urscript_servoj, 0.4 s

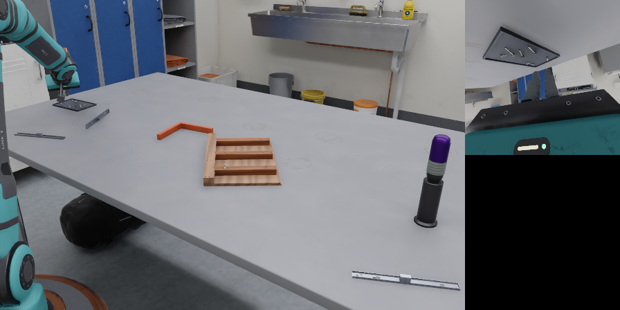R joints -61 13 107 54 18 -67, 420 763 63, 13 76 -64, -99 15 -2, 11. Base. Camera 89 -969 526, 49 77 -41, 84 -54 -1
servoj([-1.0626, 0.2326, 1.8688, 0.9488, 0.3226, -1.1741])
rq_move(229)
set_base([0.000, 0.000, 0.0000])

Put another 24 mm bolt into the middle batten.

servoj([-1.0931, 0.2863, 1.8569, 1.2656, 0.2677, -1.4481])
